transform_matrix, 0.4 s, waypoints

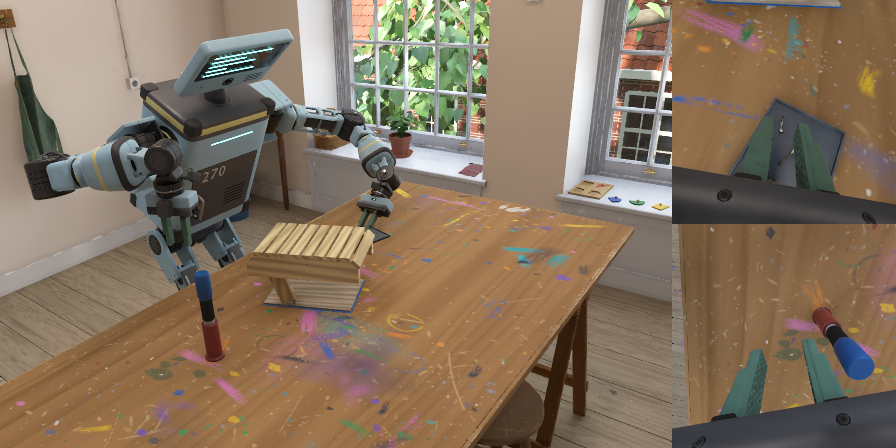R 424 -428 280, 0 0 -100, 91 41 0, 35. L 451 262 45, 3 -78 -62, -100 -4 0, 20. Base. Camera 1550 -1178 868, -59 70 -40, 78 62 -6
right matrix: -0.411 0.912 -0.001 0.424 0.912 0.411 0.002 -0.428 0.002 0.000 -1.000 0.280; gripper: 0.035
left matrix: 0.024 -0.999 0.026 0.451 -0.621 -0.035 -0.783 0.262 0.783 0.002 -0.622 0.045; gripper: 0.020
base: 0.000 0.000 0.000

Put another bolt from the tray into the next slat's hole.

right matrix: -0.411 0.912 -0.001 0.424 0.912 0.411 0.001 -0.428 0.002 -0.001 -1.000 0.280
left matrix: 0.024 -0.999 0.026 0.451 -0.620 -0.035 -0.784 0.260 0.784 0.002 -0.621 0.041
